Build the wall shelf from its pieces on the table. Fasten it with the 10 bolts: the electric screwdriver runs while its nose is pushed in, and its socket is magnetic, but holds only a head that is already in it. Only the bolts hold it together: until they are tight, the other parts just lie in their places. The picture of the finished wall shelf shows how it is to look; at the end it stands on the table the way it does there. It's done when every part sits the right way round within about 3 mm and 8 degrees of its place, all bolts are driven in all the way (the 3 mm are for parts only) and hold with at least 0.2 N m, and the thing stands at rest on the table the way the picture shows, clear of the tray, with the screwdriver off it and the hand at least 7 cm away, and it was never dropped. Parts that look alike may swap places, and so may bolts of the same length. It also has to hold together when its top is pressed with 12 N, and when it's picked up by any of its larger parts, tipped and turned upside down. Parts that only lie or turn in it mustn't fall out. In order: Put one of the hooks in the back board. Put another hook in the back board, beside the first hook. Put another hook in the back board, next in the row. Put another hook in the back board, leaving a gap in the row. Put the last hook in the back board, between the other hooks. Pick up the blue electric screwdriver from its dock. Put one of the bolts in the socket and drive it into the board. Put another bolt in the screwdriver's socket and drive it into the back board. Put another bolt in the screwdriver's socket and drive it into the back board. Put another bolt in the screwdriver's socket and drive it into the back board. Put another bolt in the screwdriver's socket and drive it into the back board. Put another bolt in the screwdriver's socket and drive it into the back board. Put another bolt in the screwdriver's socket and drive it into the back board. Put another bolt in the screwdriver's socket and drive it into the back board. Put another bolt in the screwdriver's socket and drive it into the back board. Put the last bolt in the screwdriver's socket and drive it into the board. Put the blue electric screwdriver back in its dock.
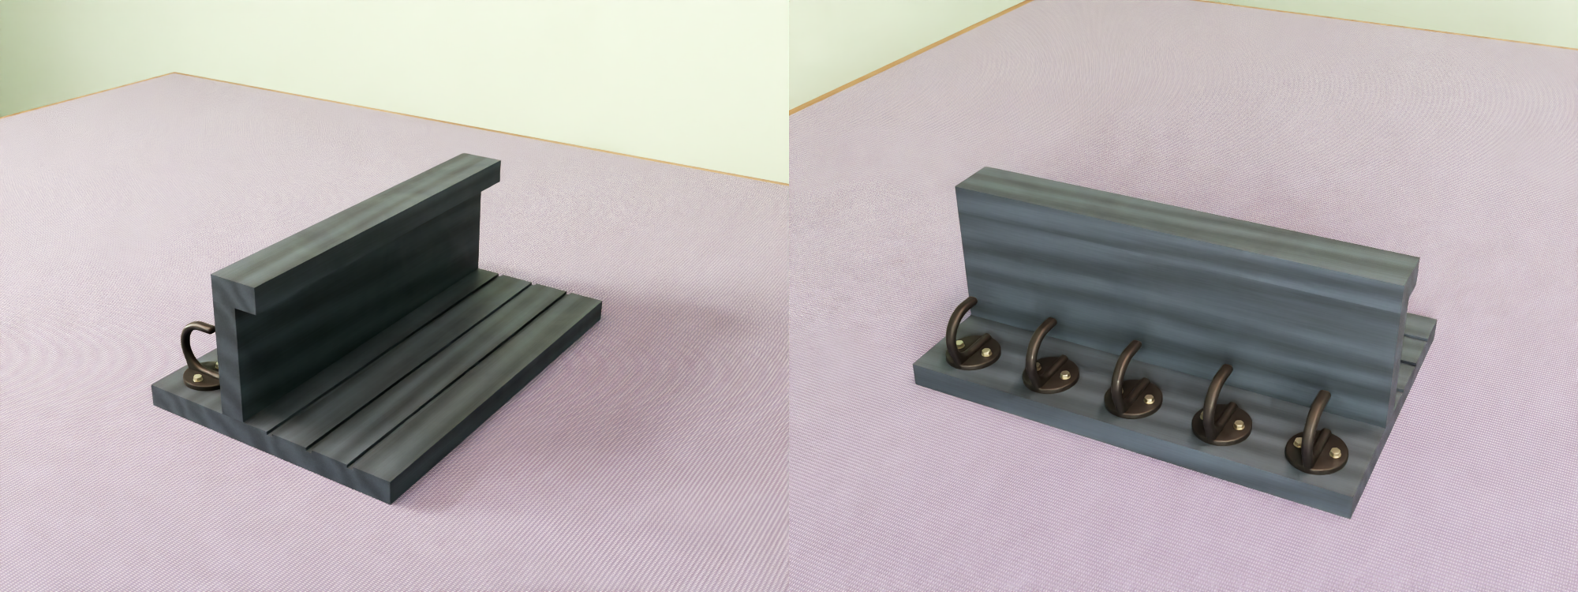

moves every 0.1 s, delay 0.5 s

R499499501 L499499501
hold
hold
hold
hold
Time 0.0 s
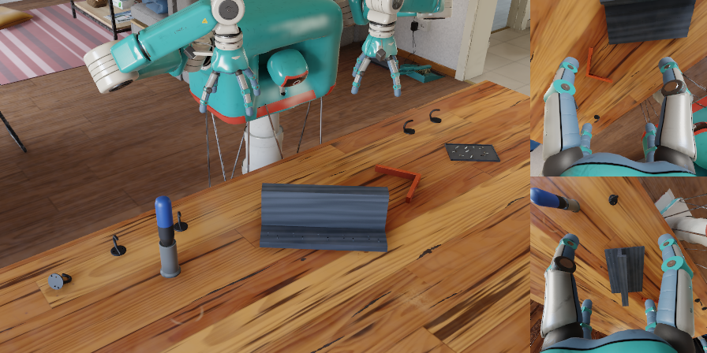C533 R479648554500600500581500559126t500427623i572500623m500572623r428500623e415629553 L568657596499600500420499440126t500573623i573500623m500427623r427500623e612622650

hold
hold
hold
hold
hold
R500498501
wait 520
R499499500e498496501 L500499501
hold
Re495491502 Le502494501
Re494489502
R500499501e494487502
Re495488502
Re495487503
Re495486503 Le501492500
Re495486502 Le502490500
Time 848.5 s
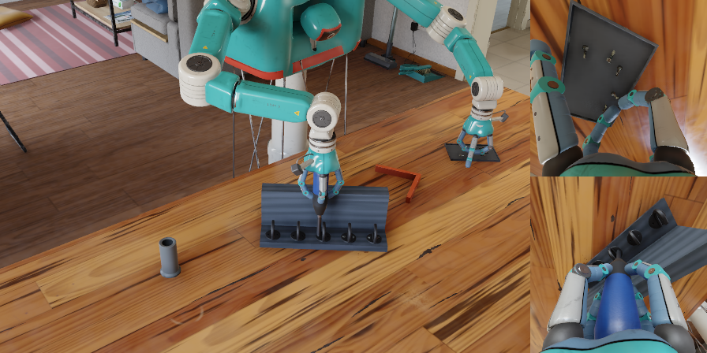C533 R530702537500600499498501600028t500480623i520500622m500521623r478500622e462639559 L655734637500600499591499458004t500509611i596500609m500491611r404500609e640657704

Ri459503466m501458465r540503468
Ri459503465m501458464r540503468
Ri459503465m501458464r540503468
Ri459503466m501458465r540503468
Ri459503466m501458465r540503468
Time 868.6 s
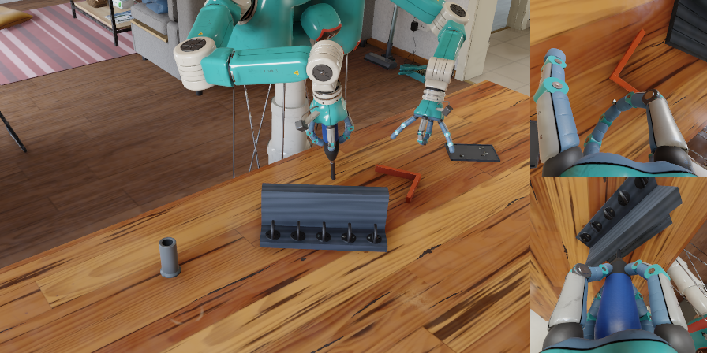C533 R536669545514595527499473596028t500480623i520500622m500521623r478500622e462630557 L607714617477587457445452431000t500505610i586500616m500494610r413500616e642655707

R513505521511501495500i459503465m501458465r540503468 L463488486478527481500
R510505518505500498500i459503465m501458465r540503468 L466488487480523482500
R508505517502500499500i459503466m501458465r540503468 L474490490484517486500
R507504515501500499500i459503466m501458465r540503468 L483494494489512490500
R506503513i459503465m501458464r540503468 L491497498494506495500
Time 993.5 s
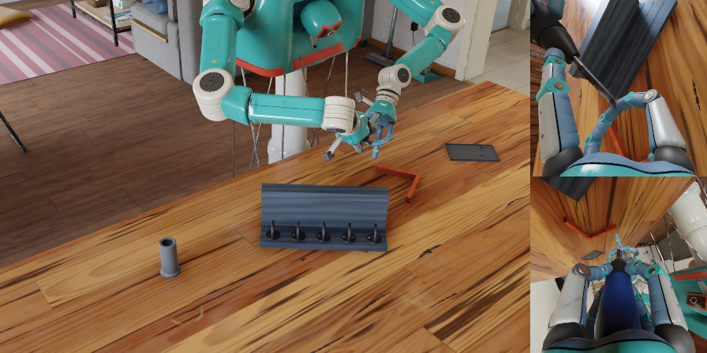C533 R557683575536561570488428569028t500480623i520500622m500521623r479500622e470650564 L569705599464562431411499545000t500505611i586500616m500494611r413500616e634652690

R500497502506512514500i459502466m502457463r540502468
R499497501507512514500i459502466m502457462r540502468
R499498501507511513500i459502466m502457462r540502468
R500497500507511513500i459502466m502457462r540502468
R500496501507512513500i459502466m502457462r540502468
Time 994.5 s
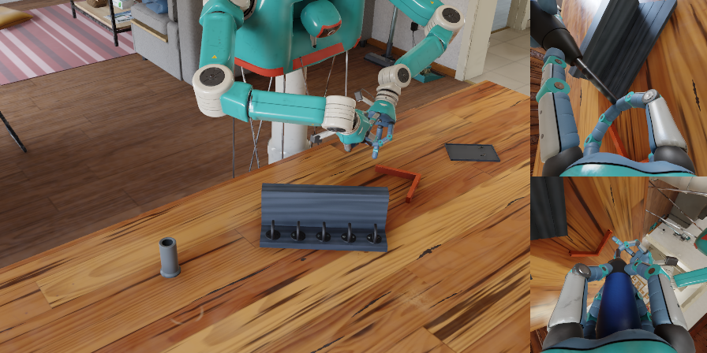C533 R557683575535562570547423544028t500480623i520500622m500521623r478500622e470647562 L569705599464562431411499545000t500505611i586500616m500494611r413500616e634652690

R500497501507512513500i459502466m502457462r540502468
R500498501507512513500i459502466m502457462r540502468e500494497
R500499501506510512500i459502466m502457462r540502468
R500498500504506507500i459502466m502457462r540502468
Ri459502466m502457463r540502468
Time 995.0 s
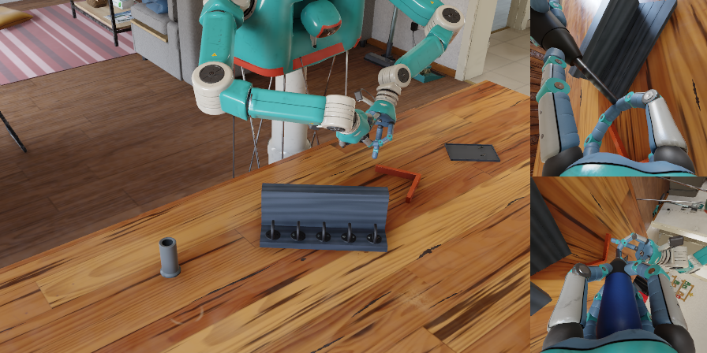C533 R557682576536561570573434520028t500480623i520500622m500521623r478500622e469645561 L569705599464562431411499545000t500505611i586500616m500494611r413500616e634652690

Ri459502466m502457463r540502468
Ri459502466m502457462r540502468
Ri459502466m502457462r540502468
Ri459502466m502457462r540502468
Ri459502466m502457462r540502468
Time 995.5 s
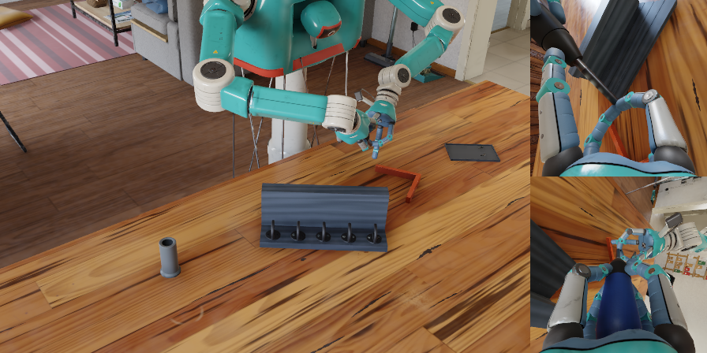C533 R558683576536561571587451499028t500480623i520500622m500521623r478500622e470643560 L570705599464562431411499545000t500505611i586500616m500494611r413500616e634652690

Ri459502466m502457462r540502468
Ri459502466m502457462r540502468
Ri459502467m502457463r540502469
Ri459502467m502457463r540502469
Ri459502466m502457462r540502468
Ri459502466m502457462r540502468
Ri459502466m502457462r540502468 Lm500503498
Ri459502466m502457462r540502468
Ri459502466m502457462r540502468
Ri459502466m502457463r540502468
Ri459502466m502457463r540502468
Ri459502466m502457462r540502468
Ri459502466m502457462r540502468
Ri459502466m502457462r540502468
Ri459502466m502457462r540502468
Ri459502466m502457463r540502468
Ri459502466m502457463r540502468
Ri459502466m502457462r540502468
Ri459502466m502457462r540502468
Ri459502466m502457462r540502468
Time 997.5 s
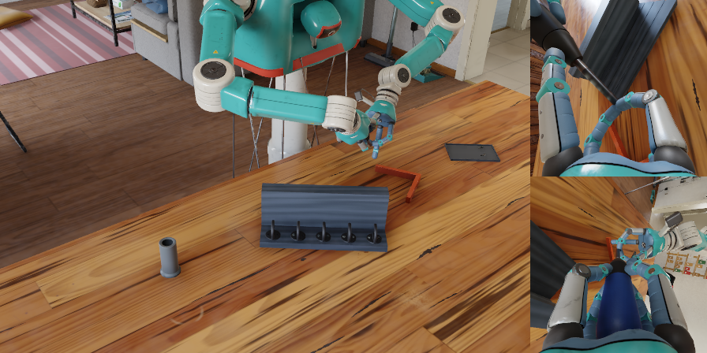C533 R558683576536561571587451499028t500480623i520500622m500521623r478500622e470643560 L569705599464562431411499545000t500505611i586500616m500494611r413500616e634652690

Ri459502466m502457462r540502468
Ri459502466m502457463r540502468
Ri459502466m502457463r540502468
Ri459502466m502457462r540502468
Ri459502466m502457462r540502468
Ri459502466m502457462r540502468
Ri459502466m502457462r540502468
Ri459502466m502457463r540502468
Ri459502466m502457463r540502468
Ri459502466m502457462r540502468
Ri459502466m502457462r540502468
Ri459502466m502457462r540502468
Ri459502466m502457463r540502468
Ri459501466m502457463r540502468
Ri459501466m502457462r540502468
Ri459501466m502457462r540502468
Ri459501466m502457462r540502468
Ri459501466m502457463r540502468
Ri459501466m502457463r540502468
Ri459501466m502457462r540502468
Ri459501466m502457462r540502468
Ri459501466m502457463r540502469
Ri459501466m502457463r540502469
Ri459501466m502457462r540502468
Ri459501466m502457462r540502468
Ri459501466m502457462r540501468 Lt500498498
Ri459501466m502457463r540501469
Ri459501466m502457463r540501469
Ri459501466m502457463r540501469
Ri459501466m502457462r540501468
Ri459501466m502457462r540501468 Lt500498499
Ri459501466m502457463r540501469
Ri459501466m502457463r540501469
Ri459501466m502457463r540501469
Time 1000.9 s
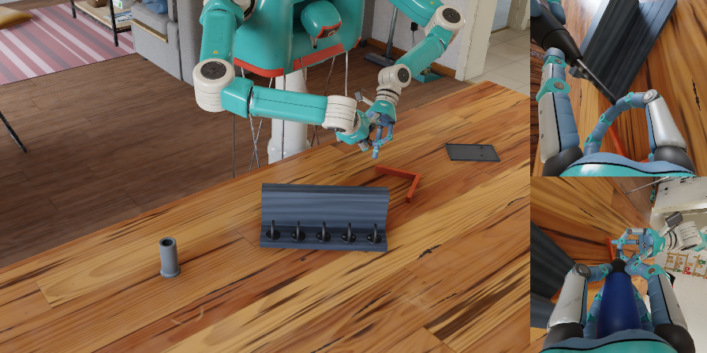C533 R558683576536561571587451498028t500480623i520500622m500521623r478500622e470643560 L569705599464562431411499545000t500505611i586500616m500494611r413500616e634652690

Ri459501466m502457463r540501469
Ri459501466m502457463r540501469
Ri459501466m502457463r540501469
Ri459501466m502457463r540501469
Ri459501466m502457463r540501469
Ri459501466m502457463r540501469
Ri459501466m502457463r540501469
Ri459501466m502457463r540501469
Ri459501466m502457463r540501469
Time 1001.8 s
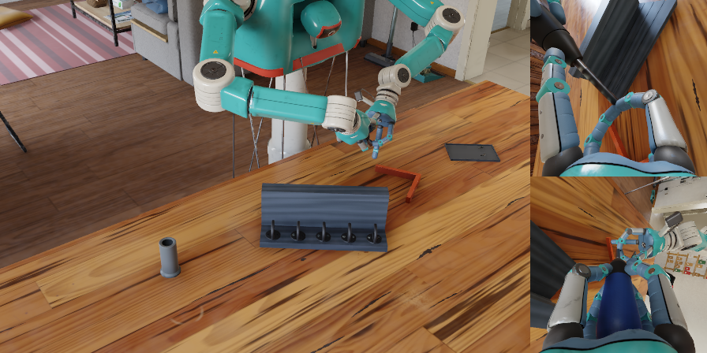C533 R558683576536561571587451498028t500480623i520500622m500521623r478500622e470643560 L569705599464562431411499545000t500505611i586500616m500494611r413500616e634652690

Ri459501466m502457463r540501469
Ri459501466m502457463r540501469
Ri459501466m502457463r540501469 Lt500499499m500502499
Ri459501466m502457463r540501469 Lt500499500m500501500
Ri459501466m502457463r540501469 Lt500501500m500499500
Ri459501466m502457463r540501469 Lt500503500m500497500
Ri459501466m502457463r540501469 Lt500505500m500496500
Ri459501466m502457463r540501468 Lt500506500i502500499m500495500r498500499
Ri459501466m502457463r540501468 Li506500496r494500496
Ri459501466m502457463r540501468 Li507500495r493500495
Ri459501466m502457463r540501468 Lr494500495
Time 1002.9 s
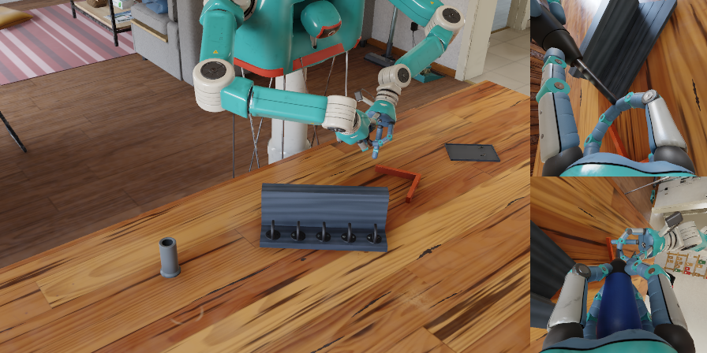C533 R558683576536561571587451498028t500480623i520500622m500521623r478500622e470643560 L569705599464562431411499545000t500505611i586500616m500494611r413500616e634652690

Ri459501466m502457463r540501468 Li504500497r496500496
R498496498i459501466m502457463r540501468 Li503500497r497500497
R494492491i459501466m502457463r540501468 Li503500497
R490489483i459501466m502457463r540501468
R488490479i459501466m502457463r540501468
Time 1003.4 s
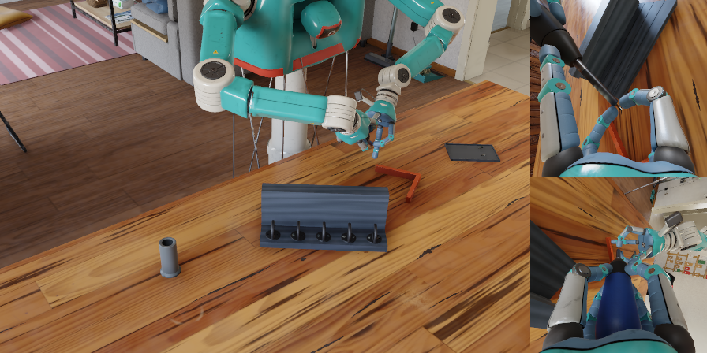C533 R558683576536561571587451498028t500480623i520500622m500521623r478500622e470643560 L569705599464562431411499545009t500511611i591500613m500489611r409500613e634652690

R486492476497499499500i459501466m502457463r540501468 L501497503
R482494473491494496500i459501466m502457463r540501468 L505492509501500500500
R479492473484488494500i459501466m502457463r540501468 L512491515504498501500
R477487476477482492500i459501466m502457463r540501468e489479496 L524497518510492505500
R476482479472476490500i459501466m502457463r540501468 L534504519515488508500t500499500m500501500
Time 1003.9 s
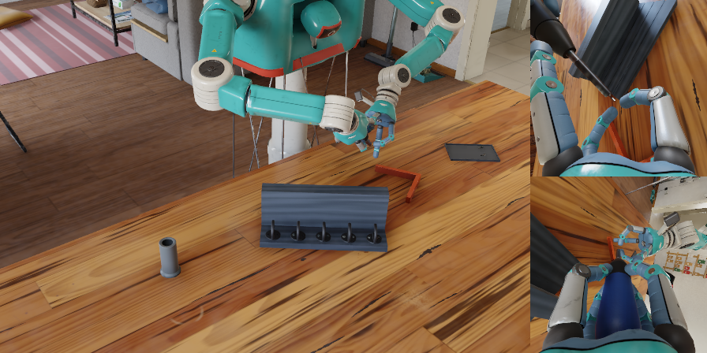C533 R555681571536561571587451498028t500480623i520500622m500521623r478500622e469642560 L569705599464562431411499545009t500512611i595500609m500489611r404500609e634652690

R476480480471473491500i459501466m502457463r540501468 L540509519518485508500t500495497i498500502m500508495r501500501
R476480479472472494500i459501466m502457463r540501468 L544511519519483508500t500489492i495500504m500516488r503500503
R476482478474470496500i459501466m502457463r540501468 L546509520519482508500t500486489i495500504m500520482r505500504
R476482479475469498500i459501466m502457463r540501468 L546508520518481507500t500491494i495500504m500513490r505500504
R476481480476468501500i459501466m502457463r540501468 L544508519518480506500t500504505i504500497m500495505r497500498
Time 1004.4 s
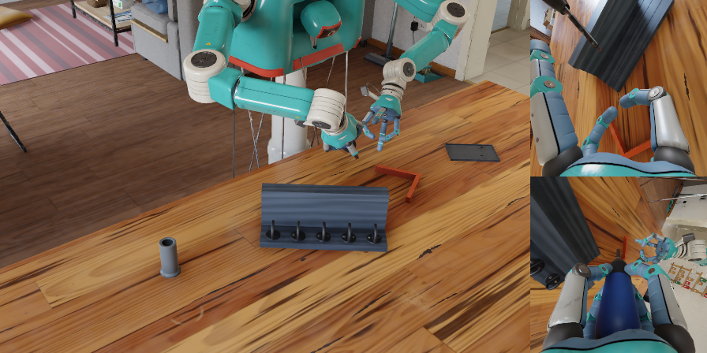C533 R545678557530573561581446525028t500480623i520500622m500521623r478500622e465635559 L575703604465566434409492540009t500512611i596500608m500489611r404500609e639648694

R478484481478469503500i459501466m502457463r540501468e491481501 L542509519518480506500t500504504e507488508
R481490483481471504500i459501466m502457463r540501468 L543509518517479505500
R485501487486477505500i459501466m502457463r540501469 L544509518516478503500
R491520493492486504500i459501466m502457463r540501469 L545508519516478502500
R495534498496494501500i459501466m502457463r540501469 L545508519516478501500
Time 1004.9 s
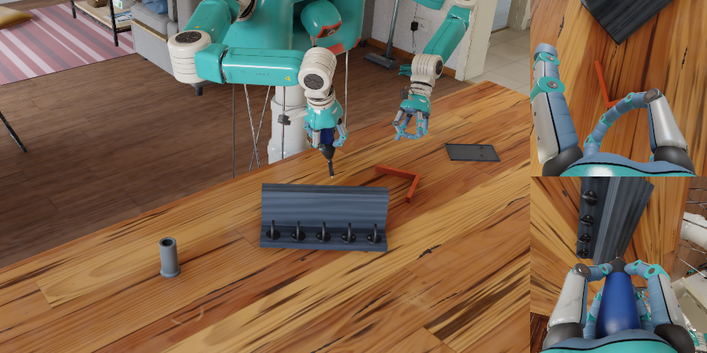C533 R532669544514595528543468584028t500480623i520500622m500521623r479500622e457624558 L600709615473582449405470502000t500505607i591500612m500496607r408500612e646639702

R497539501499498500500i459501466m502457463r540501469 L543509518515477500500
R498536503i459501466m502457463r540501469 L543509518515477499500
R499531506i459501466m502457463r540501468 L544509518514477498500
R499525507i459501466m502457463r540501468 L543509517513477497500
R498518506i459501466m502457463r540501469 L540510516512478496500
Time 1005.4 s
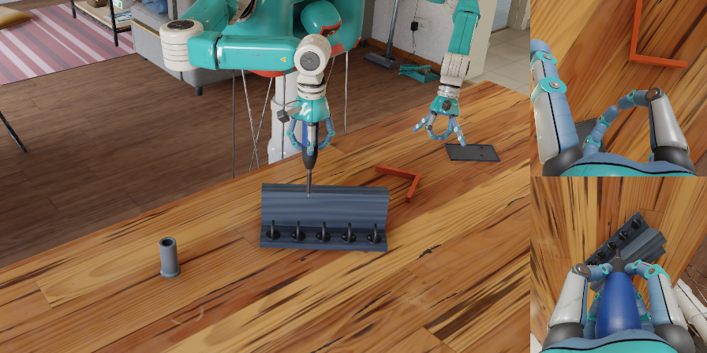C533 R522670536500600501500499600028t500480623i520500622m500521623r479500622e454619558 L625715626483593469417469454004t500509611i596500608m500491611r404500609e649634706

R497511504i459501466m502457463r540501469 L534512514509482496500
R497504502i459501466m502457463r540501469 L524516511506489497500
Ri459501466m502457463r540501469 L515519508503495498500
Ri459501466m502457463r540501469 L508519505
Ri459501466m502457463r540501469 L505515503
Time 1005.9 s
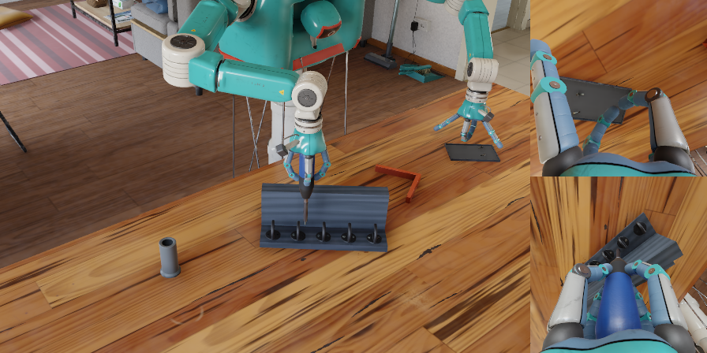C533 R522690537500600500498500600028t500480623i520500622m500521623r479500622e453628559 L649722635493599491446488417004t500509611i596500608m500491611r404500609e649635705

Ri459501466m502457463r540501469
Ri459501466m502457463r540501469
Ri459501466m502457463r540501469 L499498501
R500497501i459501466m502457463r540501469
Ri459501466m502457463r540501469
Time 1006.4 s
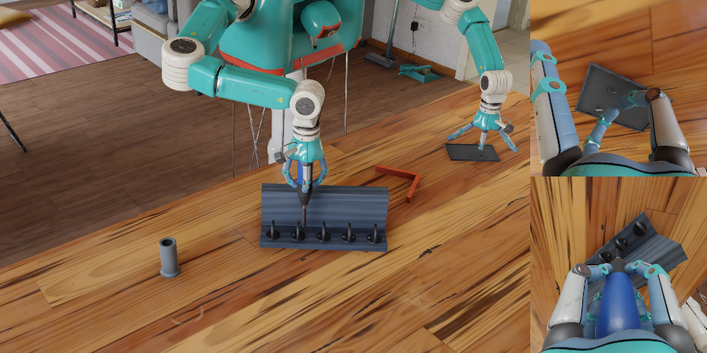C533 R521694538500600500498500600028t500480623i520500622m500521623r479500622e453630560 L662731641498600500462499407004t500509611i596500608m500491611r404500609e645641701

Ri459501466m502457463r540501469
Ri459501466m502457463r540501469
Ri459501466m502457463r540501469
Ri459501466m502457463r540501469
Ri459501466m502457463r540501469
